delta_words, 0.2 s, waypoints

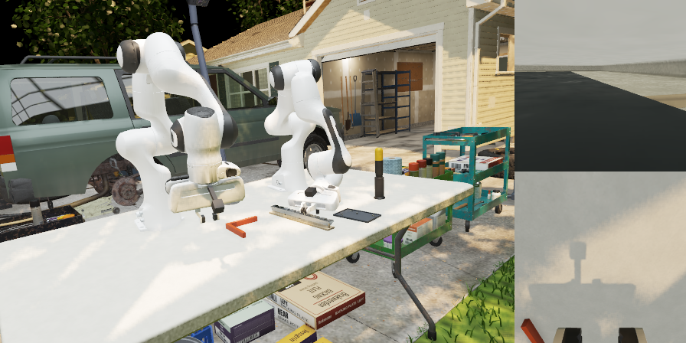R -151 287 922, -5 99 12, -92 1 -39, 24. L 148 404 1293, -57 29 -77, 80 0 -60, 6. Camera 447, -1 19 98, 100 8 0

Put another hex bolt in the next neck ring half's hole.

L open 5
